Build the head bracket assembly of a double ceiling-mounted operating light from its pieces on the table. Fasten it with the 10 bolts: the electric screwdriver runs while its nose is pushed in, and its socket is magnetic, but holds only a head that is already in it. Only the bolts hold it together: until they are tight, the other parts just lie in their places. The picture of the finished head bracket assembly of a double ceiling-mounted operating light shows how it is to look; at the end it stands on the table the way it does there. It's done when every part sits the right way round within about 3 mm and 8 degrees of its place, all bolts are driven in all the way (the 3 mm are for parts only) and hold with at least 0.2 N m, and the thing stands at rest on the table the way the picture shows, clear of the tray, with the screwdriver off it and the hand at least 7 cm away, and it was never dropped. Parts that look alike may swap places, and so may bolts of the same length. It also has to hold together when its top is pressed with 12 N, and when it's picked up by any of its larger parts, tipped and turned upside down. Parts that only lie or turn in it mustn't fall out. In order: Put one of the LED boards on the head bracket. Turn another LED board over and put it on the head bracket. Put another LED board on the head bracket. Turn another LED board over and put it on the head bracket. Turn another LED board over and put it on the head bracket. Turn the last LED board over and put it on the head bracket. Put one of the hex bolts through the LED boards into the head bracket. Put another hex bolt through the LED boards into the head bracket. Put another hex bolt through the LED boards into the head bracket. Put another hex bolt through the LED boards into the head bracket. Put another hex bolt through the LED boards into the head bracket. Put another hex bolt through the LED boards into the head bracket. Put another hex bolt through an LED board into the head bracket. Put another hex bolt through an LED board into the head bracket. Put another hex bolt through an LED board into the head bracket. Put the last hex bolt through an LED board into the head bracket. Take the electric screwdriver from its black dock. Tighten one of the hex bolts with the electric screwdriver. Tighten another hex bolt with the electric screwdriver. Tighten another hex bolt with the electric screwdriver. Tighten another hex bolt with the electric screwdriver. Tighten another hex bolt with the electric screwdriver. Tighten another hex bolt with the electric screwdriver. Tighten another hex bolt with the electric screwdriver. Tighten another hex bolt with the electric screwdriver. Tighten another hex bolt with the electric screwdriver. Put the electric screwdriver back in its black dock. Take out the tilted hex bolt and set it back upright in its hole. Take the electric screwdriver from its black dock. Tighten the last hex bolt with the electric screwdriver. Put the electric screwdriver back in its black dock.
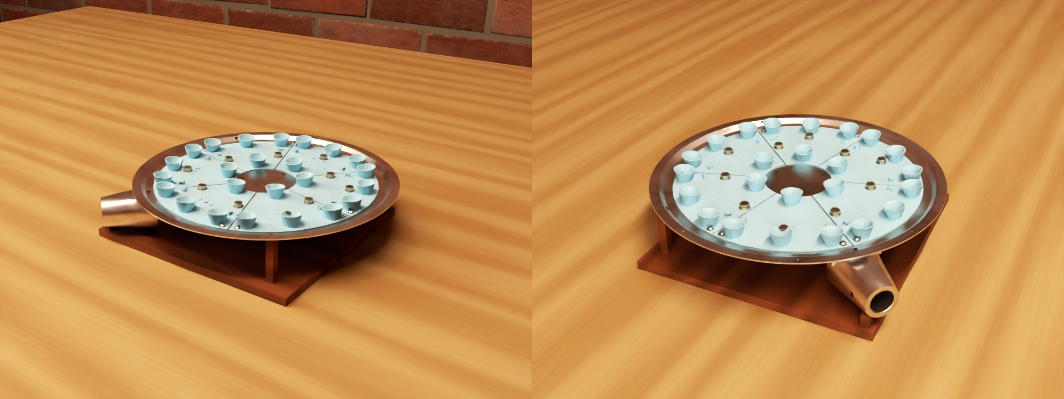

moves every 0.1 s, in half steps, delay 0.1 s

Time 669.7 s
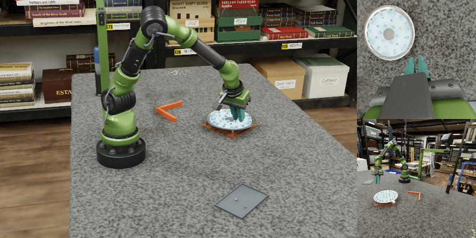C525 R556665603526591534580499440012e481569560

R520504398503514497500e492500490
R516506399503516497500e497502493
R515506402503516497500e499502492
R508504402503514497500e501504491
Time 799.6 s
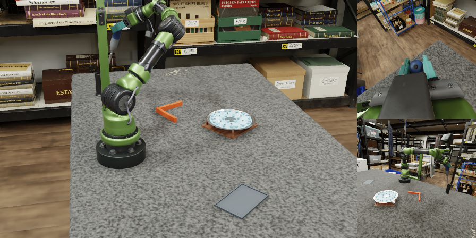C525 R433612717419551529533500594034e495588624

R594520456494528485500
R595524458492530486500
R598528459490530487500e500472429
R598532459489530487500
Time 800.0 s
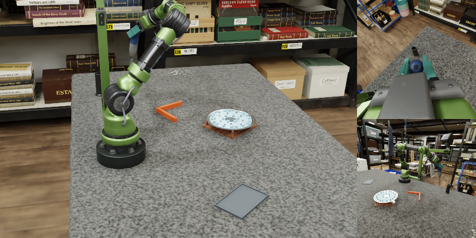C525 R454616707433560543553499585034e497579605

R595536462489528487500
R591542464489528489500
R587548465489528489500
R577554467490524491500
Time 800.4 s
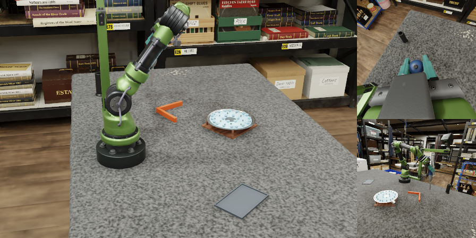C525 R474624698449570551570500571034e496574592

R556556478493516494500
R532552489497510497500
R514542497
R504532499499502498500
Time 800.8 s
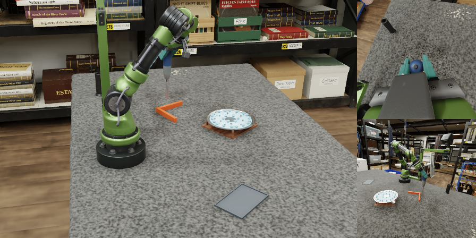C525 R487637694460574553579500561034e496574589

R502526499
R501522497495500498500
R506512493489500494500
R509502490485500489500
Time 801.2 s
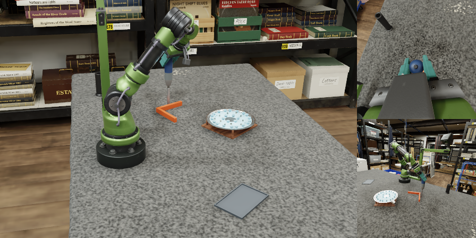C525 R487643693461576552580500560034e498576590

R509502490483500485500
R509504490478500483500
R509504490476500482500
R509502490476500482500
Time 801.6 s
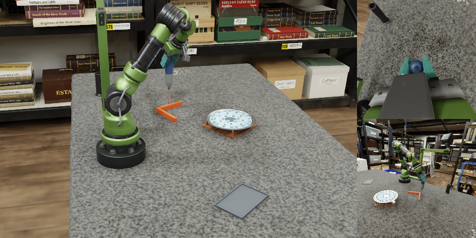C525 R488644692467583544580499560033e493573594

R508502488475500480500
R509502490475502480500
R509502490478502483500
R508504493485500484500
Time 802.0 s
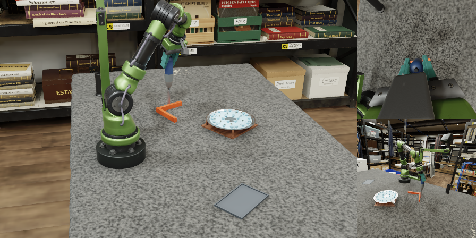C525 R489644691475592531579501561033e489572599

R510502492489500489500
R508500493
hold
R506498493493500494500
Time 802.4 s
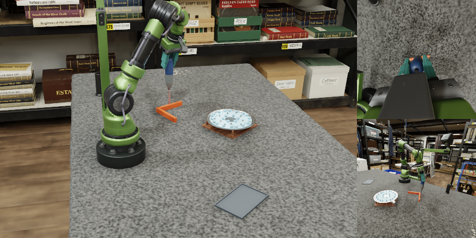C525 R489645691479594527580500560034e487571601

hold
hold
R505500496
hold
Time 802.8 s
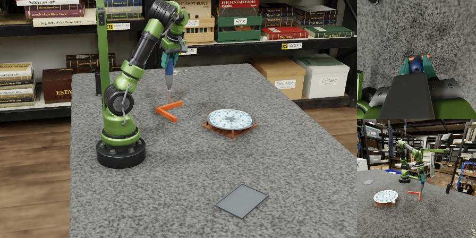C525 R489645691480594527580500560034e487571601

hold
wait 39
R504500494493500494500
R506500493487500490500
R508500493481500486500
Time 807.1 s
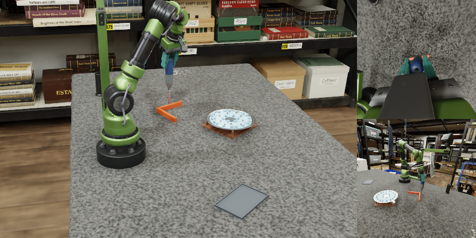C525 R489645691480594527580500561034e487571601

R509502490479500485500
R511500489477502481500
R507500491478500483500
R509500490476500482500
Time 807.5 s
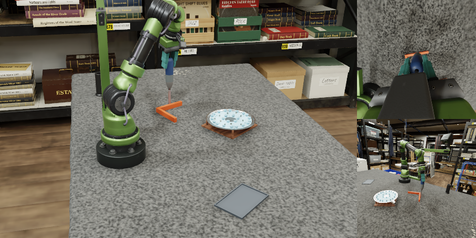C525 R490645690488598517580500561033e485571605

R508500488476500484500
R509500490476502482500
R504502499483502485500
R499500503489500489500
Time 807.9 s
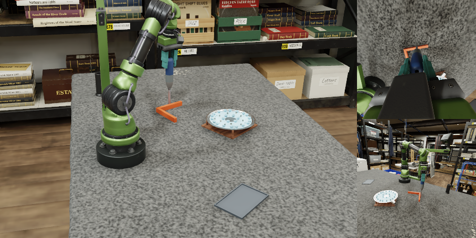C525 R491645689497600504580500560033e483573611

R493498509494500496500
R495498509
R496498506
hold
